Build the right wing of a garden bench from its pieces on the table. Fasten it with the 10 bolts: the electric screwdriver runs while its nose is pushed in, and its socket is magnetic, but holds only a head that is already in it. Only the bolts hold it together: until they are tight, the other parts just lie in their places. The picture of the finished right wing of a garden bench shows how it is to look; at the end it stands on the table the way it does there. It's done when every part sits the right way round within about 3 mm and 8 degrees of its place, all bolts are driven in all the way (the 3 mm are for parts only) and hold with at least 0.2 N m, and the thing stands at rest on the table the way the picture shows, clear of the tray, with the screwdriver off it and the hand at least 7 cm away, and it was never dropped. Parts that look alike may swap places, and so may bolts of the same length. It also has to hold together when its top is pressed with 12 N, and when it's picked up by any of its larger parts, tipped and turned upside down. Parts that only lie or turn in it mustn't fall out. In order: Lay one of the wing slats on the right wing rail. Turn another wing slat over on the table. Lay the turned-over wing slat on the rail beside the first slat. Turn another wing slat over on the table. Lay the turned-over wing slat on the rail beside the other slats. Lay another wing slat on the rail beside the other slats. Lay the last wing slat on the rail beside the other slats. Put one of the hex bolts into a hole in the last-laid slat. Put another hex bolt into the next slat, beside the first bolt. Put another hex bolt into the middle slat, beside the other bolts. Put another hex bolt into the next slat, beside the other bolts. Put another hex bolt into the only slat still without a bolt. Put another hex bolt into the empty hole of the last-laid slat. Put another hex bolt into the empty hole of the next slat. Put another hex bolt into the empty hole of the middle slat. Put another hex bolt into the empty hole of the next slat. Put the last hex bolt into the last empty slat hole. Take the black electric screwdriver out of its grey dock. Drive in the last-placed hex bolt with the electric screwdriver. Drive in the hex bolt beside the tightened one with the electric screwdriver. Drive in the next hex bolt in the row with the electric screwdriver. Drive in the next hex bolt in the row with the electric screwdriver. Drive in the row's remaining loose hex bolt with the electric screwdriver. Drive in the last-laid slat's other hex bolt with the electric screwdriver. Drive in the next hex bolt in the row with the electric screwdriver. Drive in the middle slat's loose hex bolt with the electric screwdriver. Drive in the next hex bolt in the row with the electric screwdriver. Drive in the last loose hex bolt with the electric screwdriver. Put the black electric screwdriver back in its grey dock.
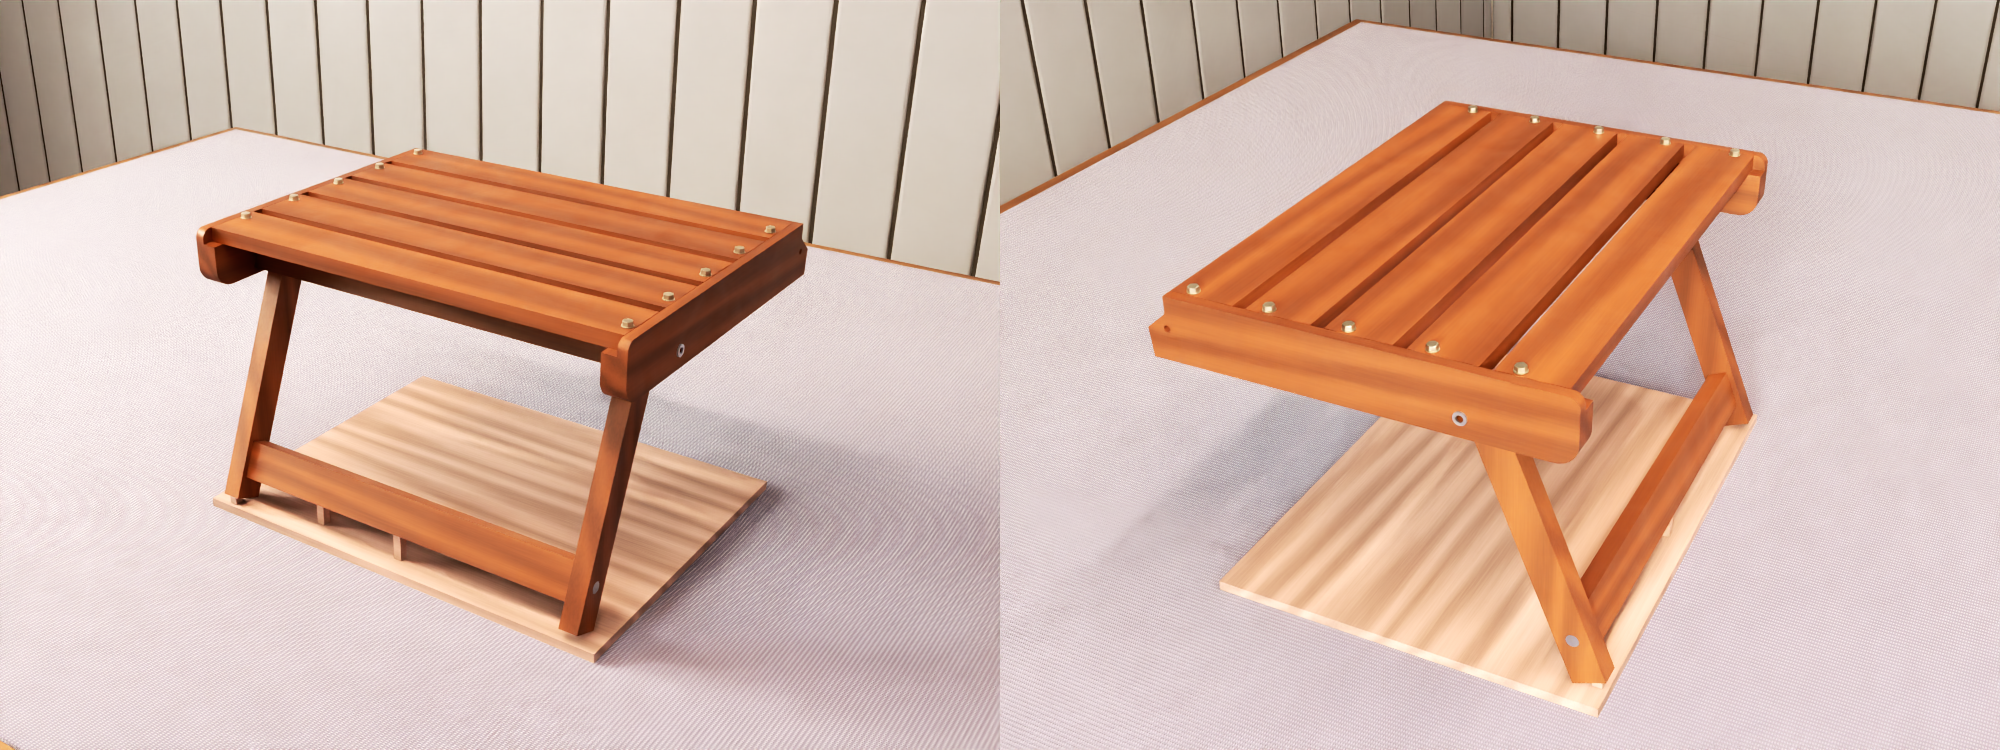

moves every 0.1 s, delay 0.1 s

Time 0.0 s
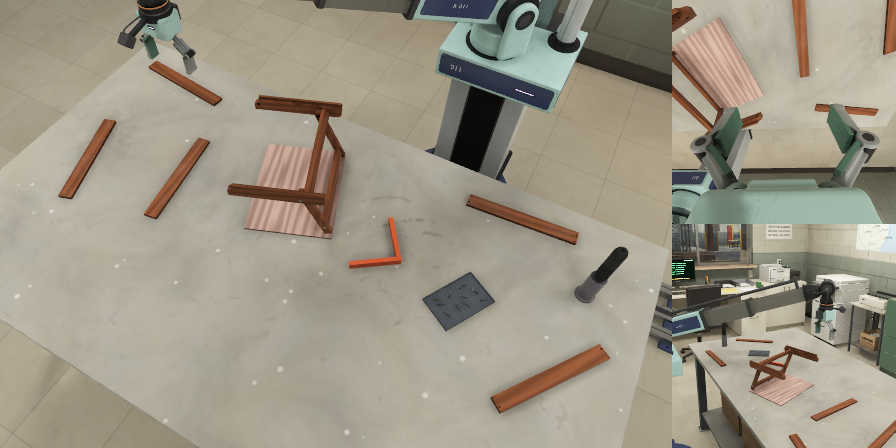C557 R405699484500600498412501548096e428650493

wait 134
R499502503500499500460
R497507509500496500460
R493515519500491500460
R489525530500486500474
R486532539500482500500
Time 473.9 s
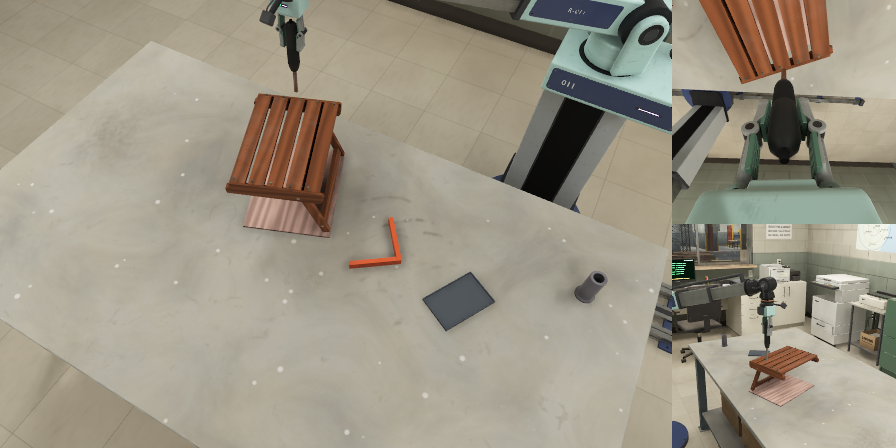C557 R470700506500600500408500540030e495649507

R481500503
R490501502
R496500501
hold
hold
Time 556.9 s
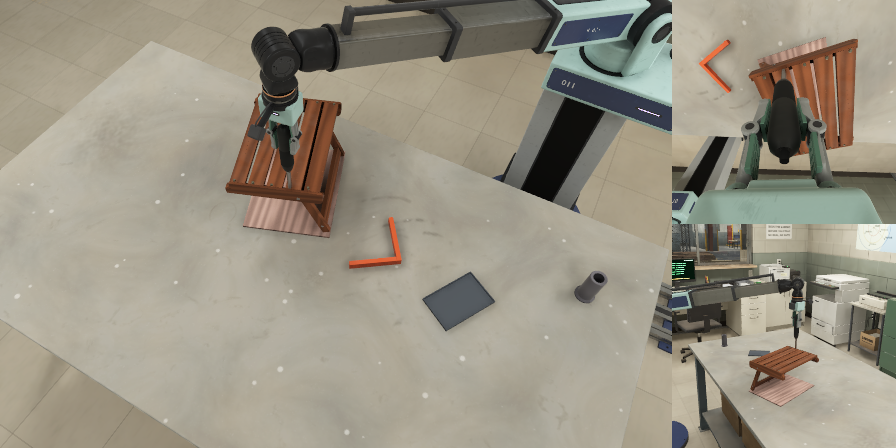C557 R471709433500600500408500539030e494657443

R500506500
hold
hold
hold
hold
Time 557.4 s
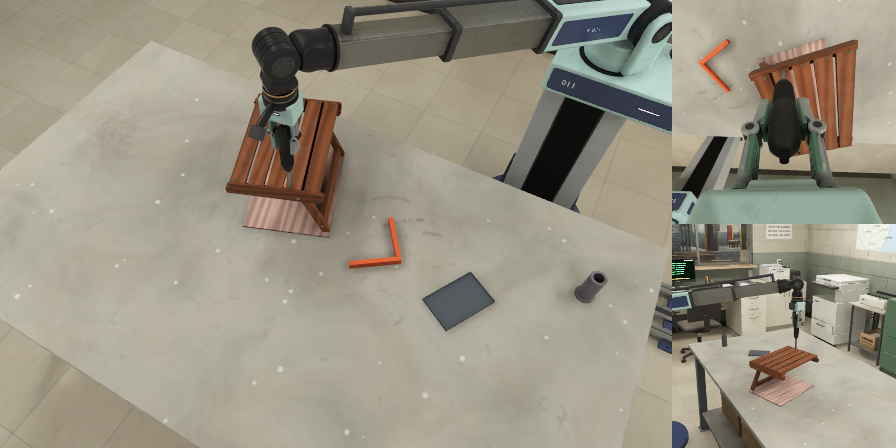C557 R471709433500600500407499538030e494657443

hold
hold
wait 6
R499497500
R499482500
R503474499
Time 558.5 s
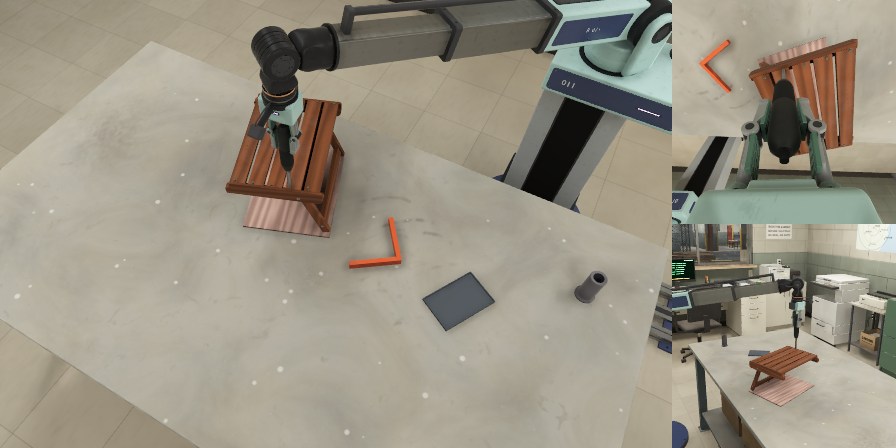C557 R471708433500600500408500539030e494656443

R511474499
R521482498
R527492497
R525497497
R519499498
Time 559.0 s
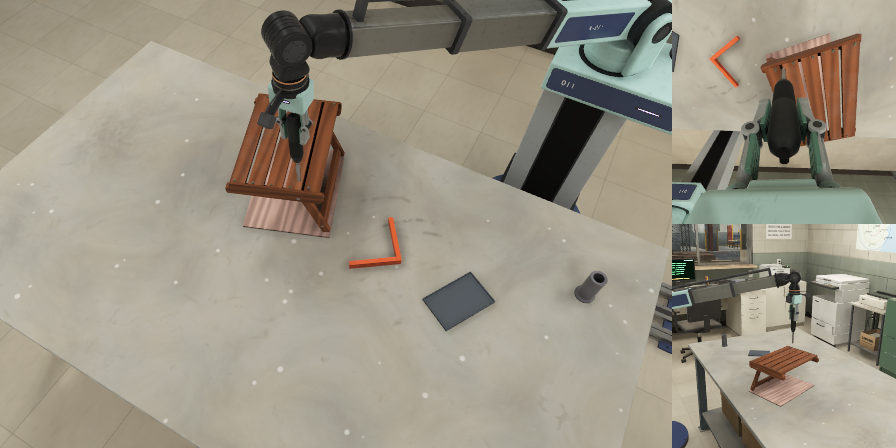C557 R478700432500600501408500539030e499649442

R511500498
R505500499
hold
hold
hold
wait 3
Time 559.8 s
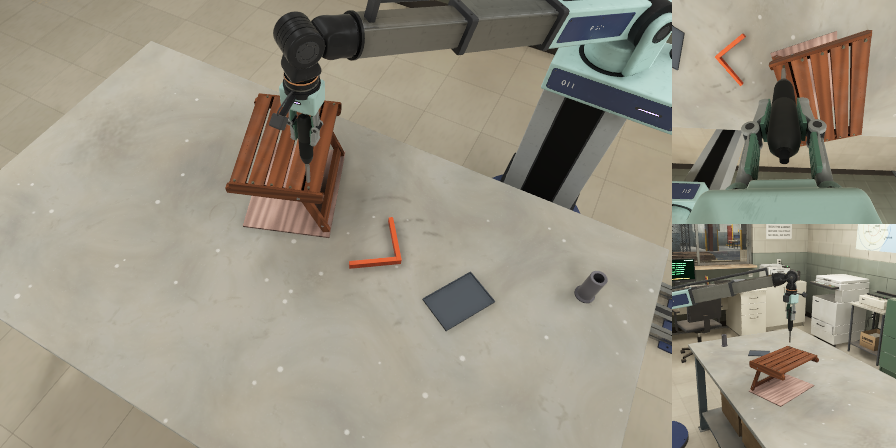C557 R482700432500600500408500539030e504649442

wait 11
R500503500
R500506500
R500507500
R500505500
R500503500
R500502500
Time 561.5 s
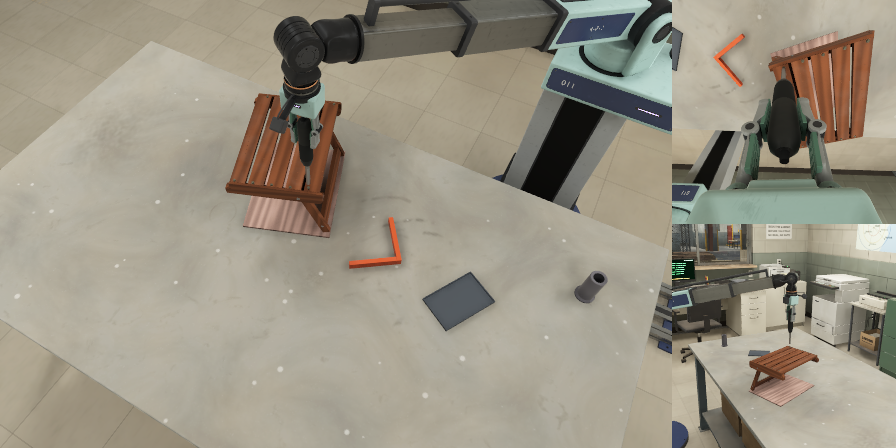C557 R482703432500600500408500539030e504651442

R500502500
R500502500
R500502500
R500502500
R501502500
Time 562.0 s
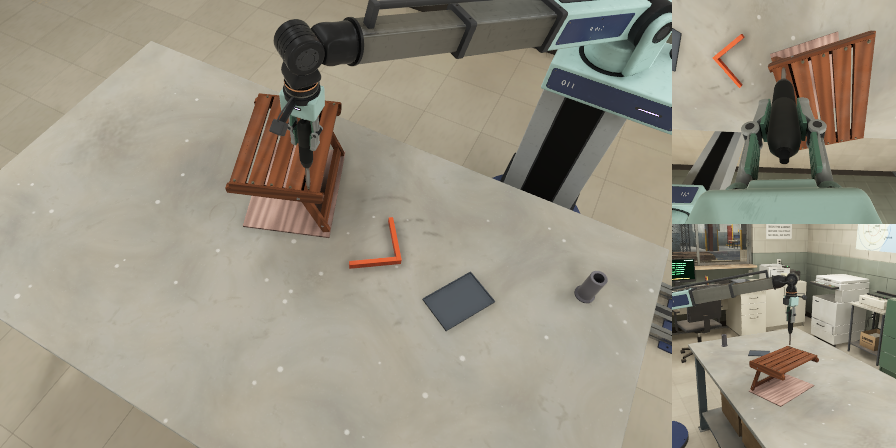C557 R481704432500600500408500539030e504652442

R501502500
R500502500
R500502500
R500502500
R500502500
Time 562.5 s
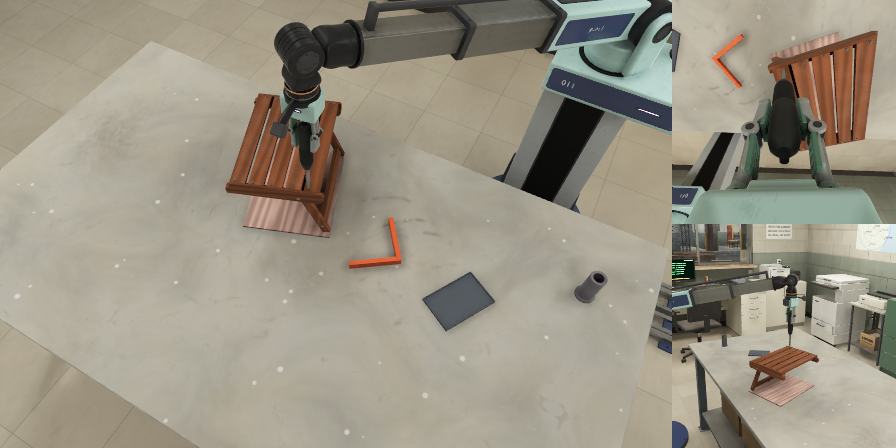C557 R481705432500600500408500539030e504654442

R500502500
R500502500
R500503500
R500504500
hold
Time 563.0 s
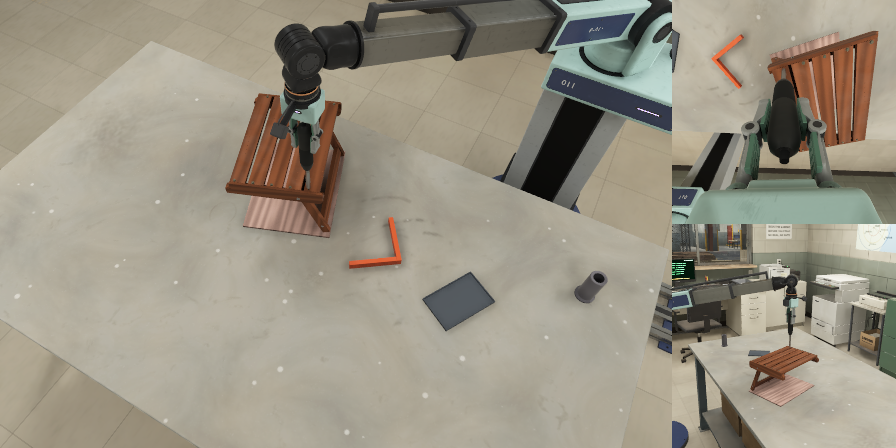C557 R482706432500600500408500539030e504654442

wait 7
R500503500
R500504500
hold
R500504499
R501504499
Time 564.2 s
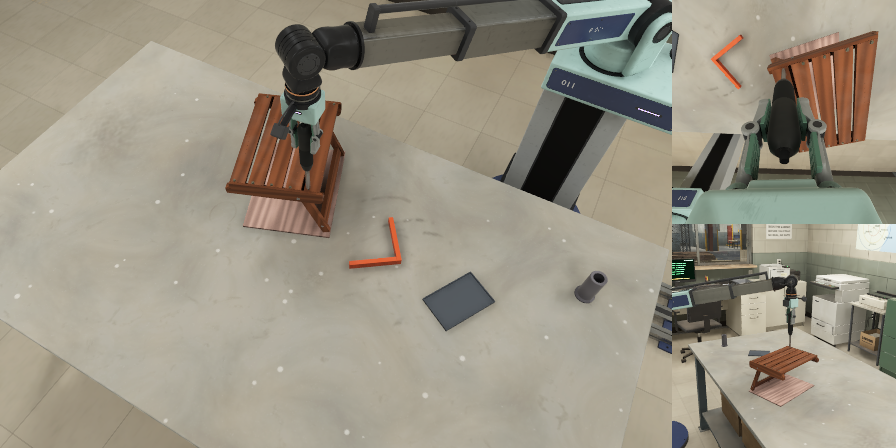C557 R482706432500600500408500539030e504655442

hold
R500504500
R500504500
R500505500
hold
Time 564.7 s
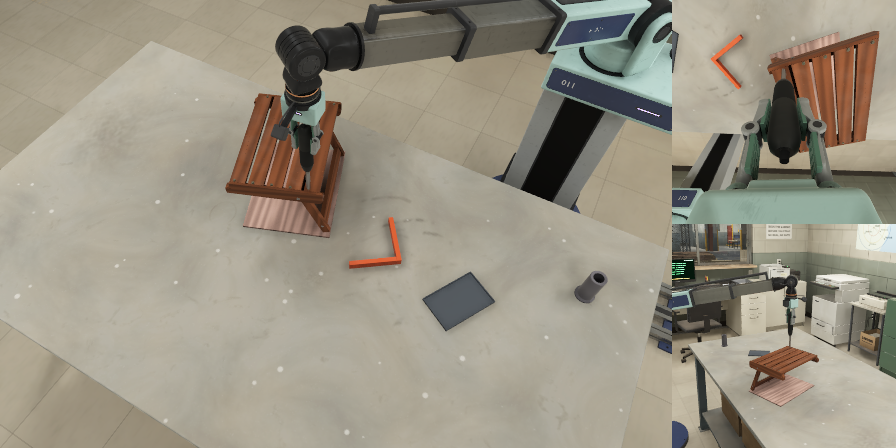C557 R482707432500600500408499539030e504655442

hold
hold
hold
R500505500
hold
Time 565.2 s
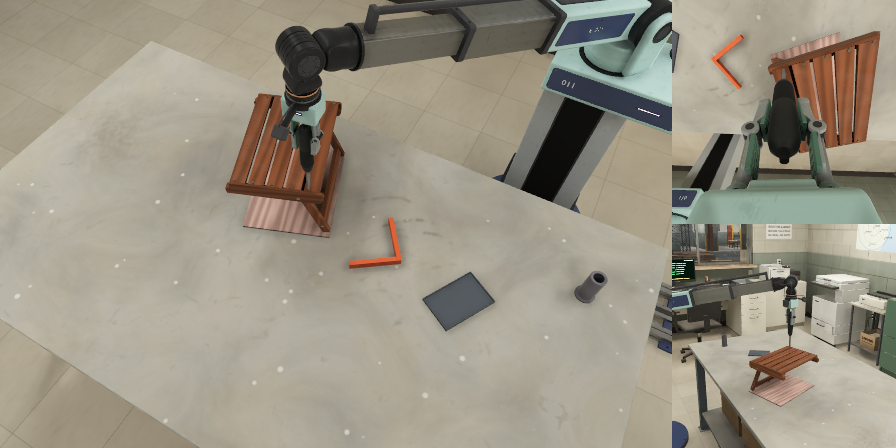C557 R482707432500600500408500539030e504655442

hold
hold
R500505500
hold
hold
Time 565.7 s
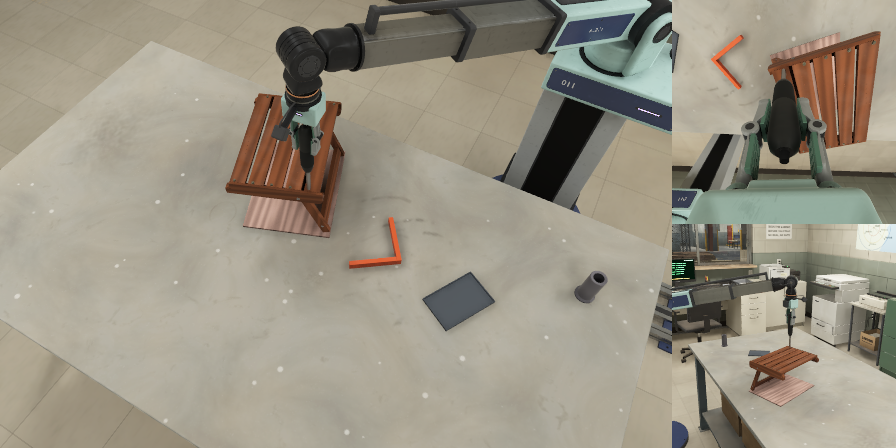C557 R482707432500600500408500539030e504656442

hold
hold
hold
hold
hold
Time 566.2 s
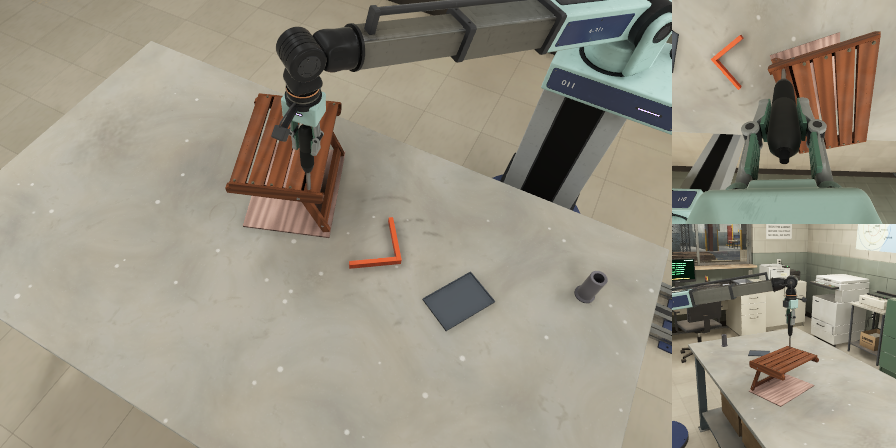C557 R482707432500600500408500539030e505656442

hold
hold
hold
R499505500
hold
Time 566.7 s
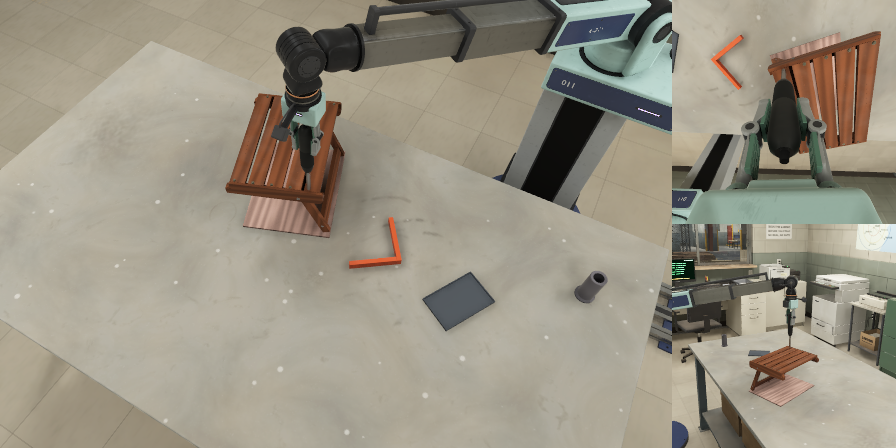C557 R482708432500600500408500539030e504656442

hold
hold
R500505500
hold
hold
